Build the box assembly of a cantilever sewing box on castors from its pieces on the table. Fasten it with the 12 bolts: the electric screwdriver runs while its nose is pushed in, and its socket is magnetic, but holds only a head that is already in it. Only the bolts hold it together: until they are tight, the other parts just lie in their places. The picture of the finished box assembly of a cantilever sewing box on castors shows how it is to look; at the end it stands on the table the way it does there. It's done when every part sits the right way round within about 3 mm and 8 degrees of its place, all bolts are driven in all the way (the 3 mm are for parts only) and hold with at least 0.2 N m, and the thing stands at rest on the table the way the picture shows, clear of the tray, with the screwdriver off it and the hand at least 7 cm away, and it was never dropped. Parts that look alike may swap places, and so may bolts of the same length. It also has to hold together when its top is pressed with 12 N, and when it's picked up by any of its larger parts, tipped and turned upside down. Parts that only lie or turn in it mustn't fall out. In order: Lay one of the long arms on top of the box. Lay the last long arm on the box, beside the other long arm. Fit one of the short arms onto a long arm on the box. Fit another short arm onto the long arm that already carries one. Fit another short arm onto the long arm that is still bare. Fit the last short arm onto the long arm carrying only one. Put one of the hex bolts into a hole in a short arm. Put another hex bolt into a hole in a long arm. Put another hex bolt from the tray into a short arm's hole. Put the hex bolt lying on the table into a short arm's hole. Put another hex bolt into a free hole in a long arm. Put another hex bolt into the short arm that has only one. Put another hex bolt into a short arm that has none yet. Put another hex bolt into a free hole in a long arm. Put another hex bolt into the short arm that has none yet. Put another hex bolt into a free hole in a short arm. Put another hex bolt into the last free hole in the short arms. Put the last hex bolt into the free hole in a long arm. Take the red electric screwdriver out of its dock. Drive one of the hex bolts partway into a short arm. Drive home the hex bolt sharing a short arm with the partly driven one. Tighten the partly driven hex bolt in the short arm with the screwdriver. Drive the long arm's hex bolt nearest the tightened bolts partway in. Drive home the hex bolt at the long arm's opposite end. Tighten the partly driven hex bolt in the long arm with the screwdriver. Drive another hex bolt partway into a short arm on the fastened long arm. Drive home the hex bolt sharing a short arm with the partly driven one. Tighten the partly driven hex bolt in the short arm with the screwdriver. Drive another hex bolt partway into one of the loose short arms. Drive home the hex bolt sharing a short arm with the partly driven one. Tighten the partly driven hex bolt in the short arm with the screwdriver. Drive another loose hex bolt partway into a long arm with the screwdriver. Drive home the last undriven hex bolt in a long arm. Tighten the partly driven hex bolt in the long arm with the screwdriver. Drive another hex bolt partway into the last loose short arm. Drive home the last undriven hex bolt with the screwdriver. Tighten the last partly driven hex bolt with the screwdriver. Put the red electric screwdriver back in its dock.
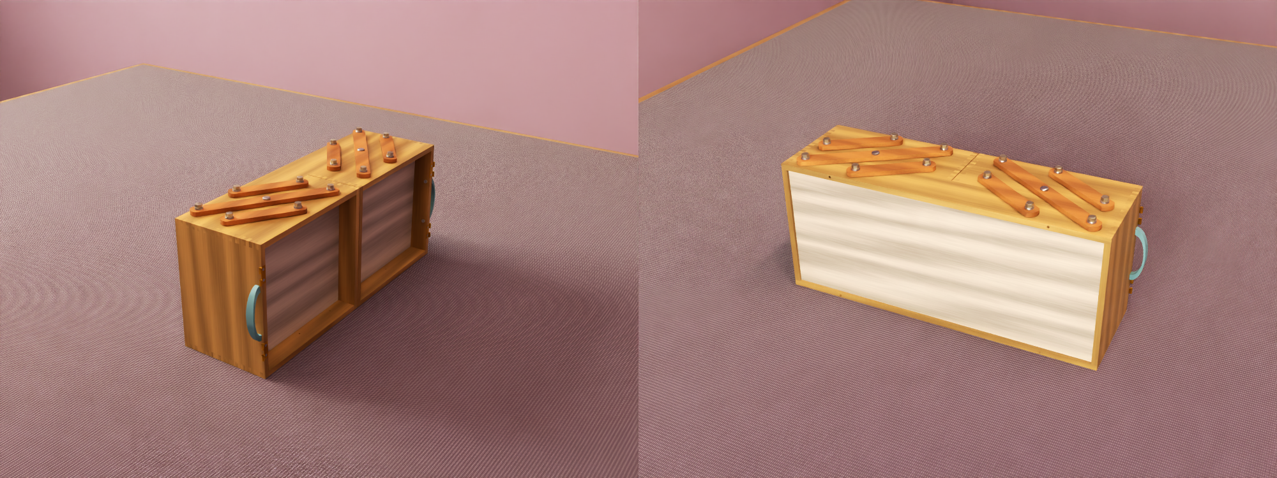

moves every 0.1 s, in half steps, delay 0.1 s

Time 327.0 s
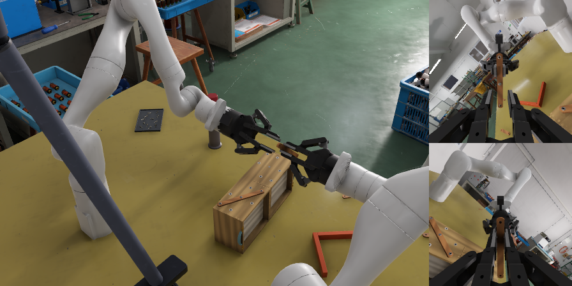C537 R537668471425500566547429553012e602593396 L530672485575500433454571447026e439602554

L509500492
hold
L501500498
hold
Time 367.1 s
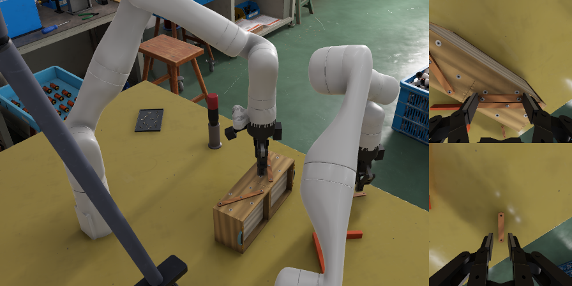C537 R594721497500600499485501599026e556600443 L523698494499600497499503600074e458574500

R499526502
R497530500
R497530500500500500494
R498526499
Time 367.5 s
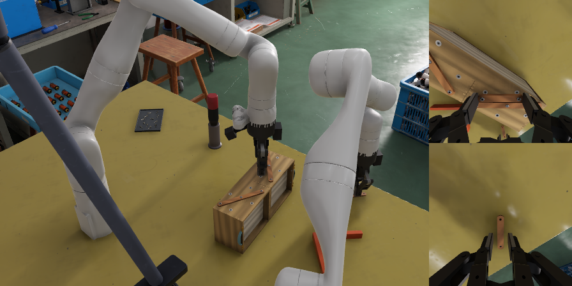C537 R594727497499600499485501599026e556602445 L523698494499600497499503600074e458574500

R498518499
R500508500500500500505
R502504501500500500515
hold
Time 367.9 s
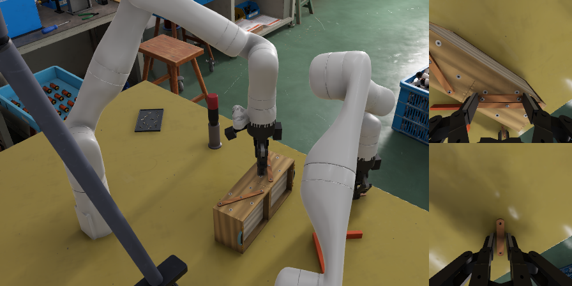C537 R594730497499600499485501599026e557604446 L523698494499600497499503600074e458574500

R503500500500500500484
R500500500500500500479
R500500500
hold
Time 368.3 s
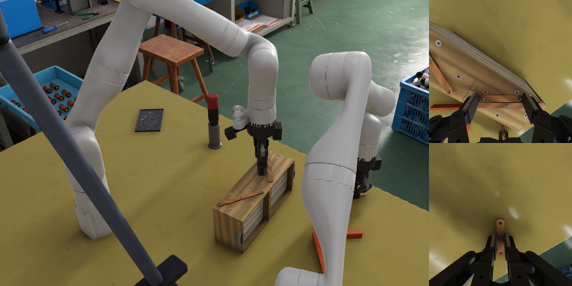C537 R594730497499600499485501599015e557605447 L523698494499600497499503600074e458574500

hold
R500500500500500500494
hold
hold
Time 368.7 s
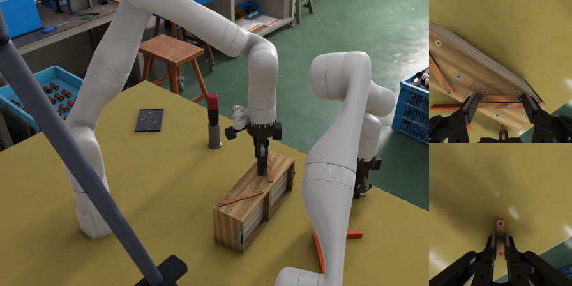C537 R594730497499600499485501599012e557605447 L523698494499600497499503600074e458574500

hold
R500500500500500500497
R500500500500500500497
R500500500500500500497
R500500500500500500497
R500500500500500500497
R500500500500500500497
R500500500500500500497
R500500500500500500497
R500500500500500500497
R500500500500500500497
R500500500500500500497
R500500500500500500497
R500500500500500500497
R500500500500500500497
R500500500500500500497
R500500500500500500497 L500504500
R500500500500500500497 L499506502
R500500500500500500497 L499508502
R500500500500500500497 L502508501
R500500500500500500504 L500508500
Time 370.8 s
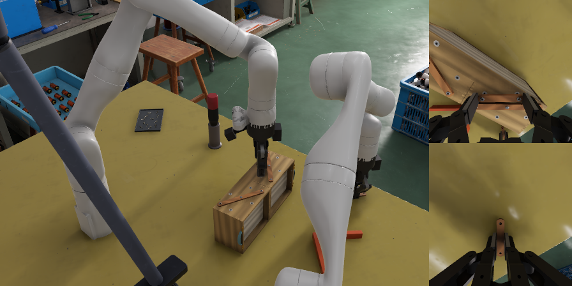C537 R594730497499600499485501599012e557605447 L522699494499600497500503600074e459574500

L500508500
L500506500
L500508500
L500508500
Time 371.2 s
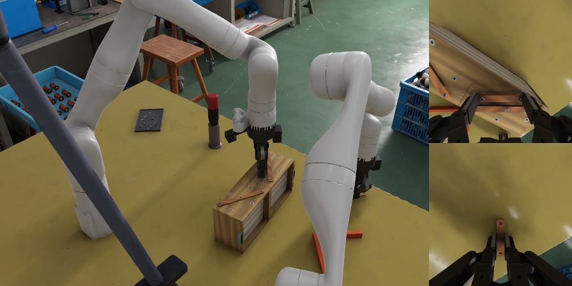C537 R594730497499600499485501599011e557605447 L523700494499600497500503600074e460575500

L499508502
L499506502
L499508502
hold
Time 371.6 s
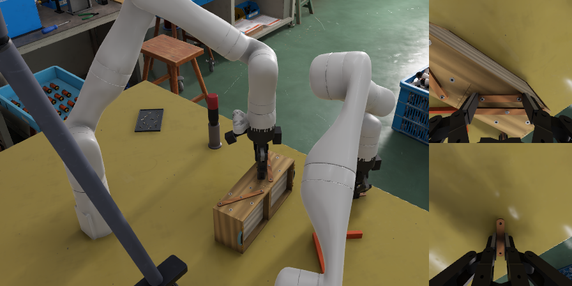C537 R594730497499600499485501599011e557605447 L523702494500600498500502600074e460575500

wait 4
L500506500
hold
hold
Le503500492
hold
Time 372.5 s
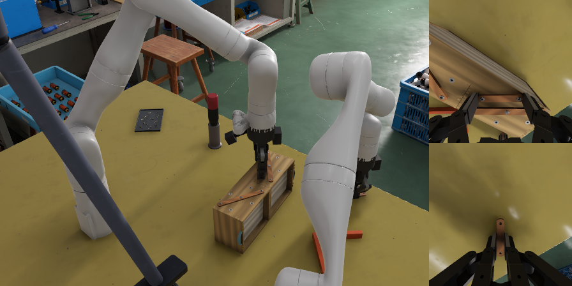C537 R594730497499600499485501599011e557605447 L523702494500600498500502600074e460575500

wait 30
L500504500
R500498500 L500502500498500499514
R500492500 L500502500498500499507
R500482500 L500500500
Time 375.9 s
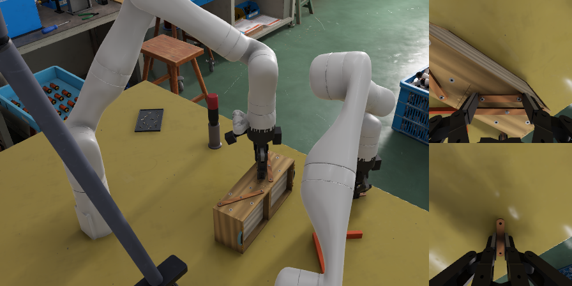C537 R594730497499600499485501599011e557605447 L523702494500600498500502600076e460575498

R496470499503502502500 L500496500
R488460499505504506500 L500492500
R481456495509508512500 L500484500500498500500
R472456494512512517500 L500476500500496500500
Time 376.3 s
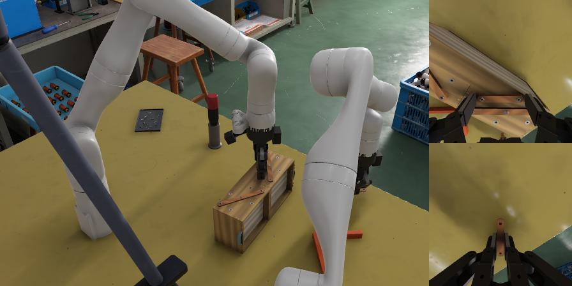C537 R593725497498600501486499599011e557601444 L522701494500600498500502600081e460575499

R463460492517516523500 L500468500498492499500
R456462492519518527500 L497464500495486496500
R453464489519518527500 L497464500492480494500
R452462491518518529500 L496470499489474492500
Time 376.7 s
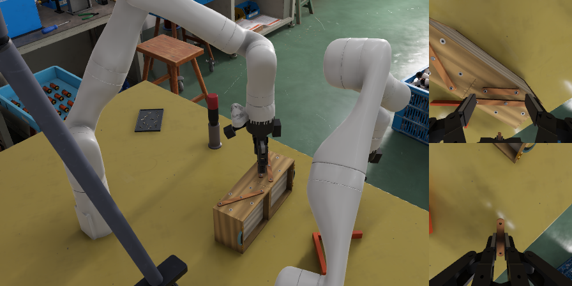C537 R586716495484598513498487599011e561592434 L522695494502600496494504600081e456572498

R452464491519518532500 L498472499486472489500
R454464490519518532500 L497476500483472487505
R453464489516516532500 L497476500478474483500
R452462491516516532500 L496480499476476482500
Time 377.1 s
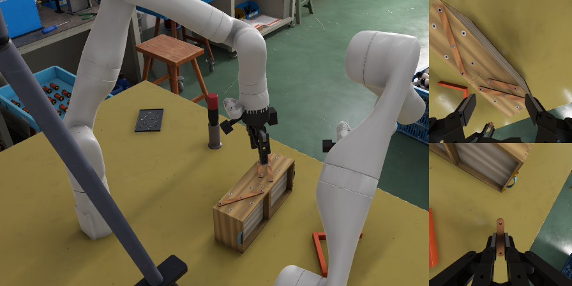C537 R576709493467590528515475596011e568585423 L522689494511599488475514596081e447568499

R452462491516516532500 L498482499475480481500
R451462488515514534500 L500484497472484481500
R453462489513514535500 L498484499470484480500
R454462490513514535500e533500470 L500484497470486480500
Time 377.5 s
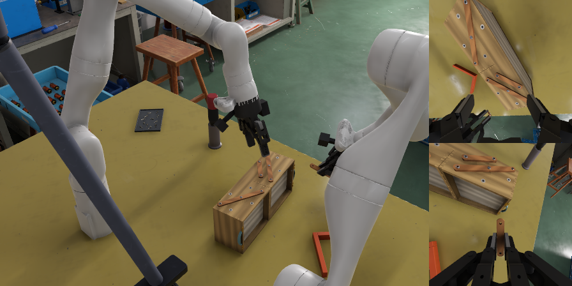C537 R565701491452577542531471590011e574582414 L521685494526593474464534587086e437566503

R454462490513512535500 L500486500470486480500
R454464488513512535500 L500488500470488480500
R457464487512512537500 L498488499469490479500
R456462489512510537500 L500488497467492477500
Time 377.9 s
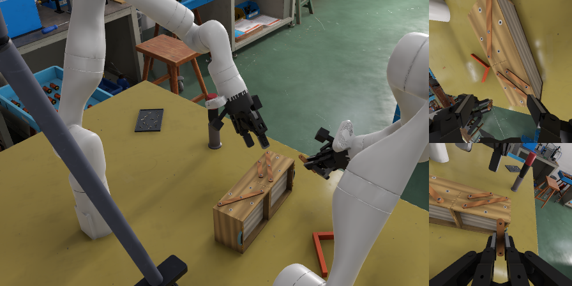C537 R556693489440560553547473584011e580582408 L521682494542581460462556574086e429567512

R457462490512508537500 L498488499467492477500
R454464488509508537500 L498488499467492477500
R454464488509506537500 L498488499466492479500
R453462486509504537500 L498488499467492480500
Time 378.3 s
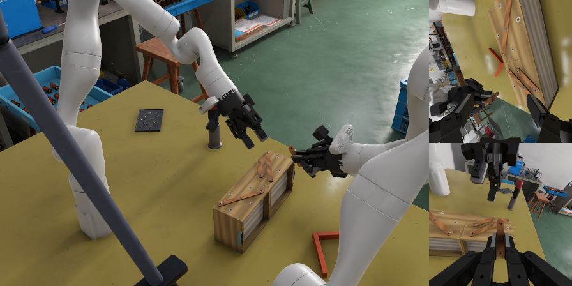C537 R547685487431538561559480578011e588585404 L521679494556564447468575557086e421573528

R454462488511504538500 L498486499466494479500
R456464489509504537500 L498486499466496479500
R459468491509502534500 L500488500466496479500
R468472493507502530500 L500488497466498479500
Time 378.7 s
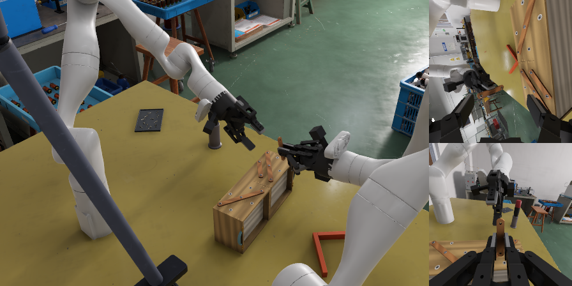C537 R537678484426515565565492576011e596592404 L521676494566542438478590537086e412587547

R476480495506502522500 L498488499467498477500
R485486496505502514500 L498488499469498479500e468622579
R492494497 L502490497471496483500
L506490495474496485500
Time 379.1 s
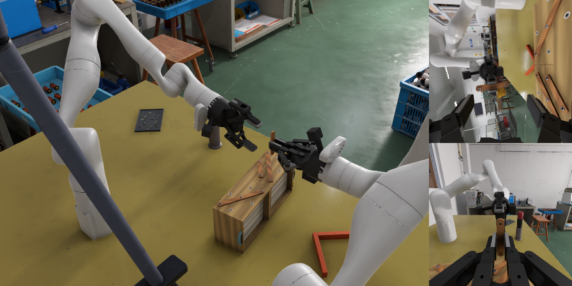C537 R532673483426500567567499574011e601598406 L520674494572516432492599514086e406610565

L510492487480498487500
L513496487486500492500
L514498485
L512498491497500498500
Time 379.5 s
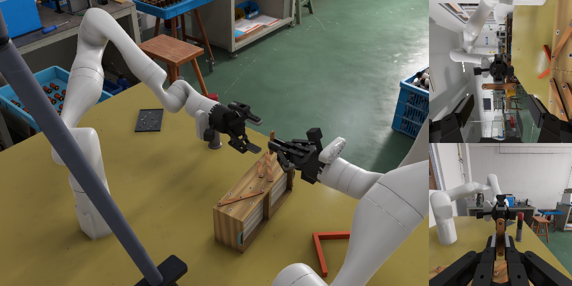C537 R531673483426499567567500574011e601599406 L522672492573499432500600499086e405628573

L505498494
L501500498
hold
hold
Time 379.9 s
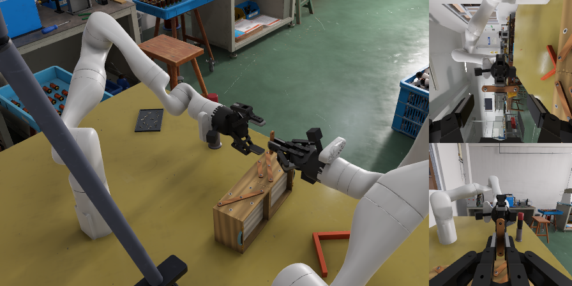C537 R531673483426499567567500574011e601599406 L524672490573498432501600498086e407631574

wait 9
L501500498
L504500495502500501500
L508498489
L514498485503502500500
L515500484
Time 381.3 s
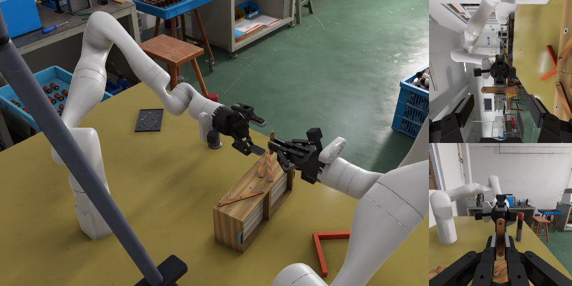C537 R531673483426499567567500574011e601599406 L525672489573499432501600499086e408630574

L515500487
L514500485502500501497
L510500490
L505500494
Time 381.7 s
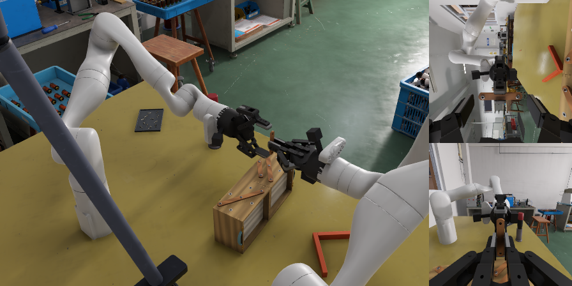C537 R531673483426499567567500574011e601599406 L528672486573499431501600500086e412631574

L502502497500500500500
L501500498
L502500501
hold
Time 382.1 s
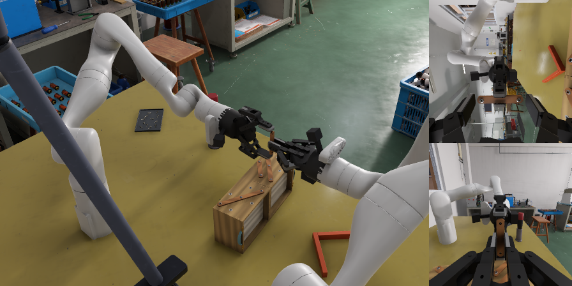C537 R531673483426499567567500574011e601599406 L528672485573500431501600500083e413632575

L500500500500500500495
hold
hold
hold
L500500500500500500491
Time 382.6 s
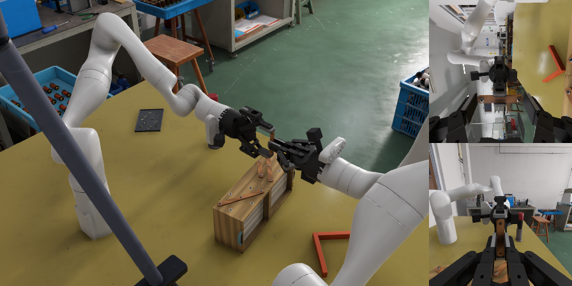C537 R531673483426499567567500574011e601599406 L529672485573500431501600500078e413632574

hold
hold
hold
L500500500500500500494
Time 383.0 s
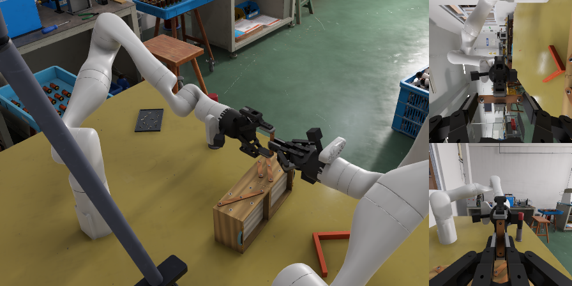C537 R531673483426499567567500574011e601598406 L529672485573500431501600500074e413632575

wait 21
R500500500500500500514
hold
hold
hold
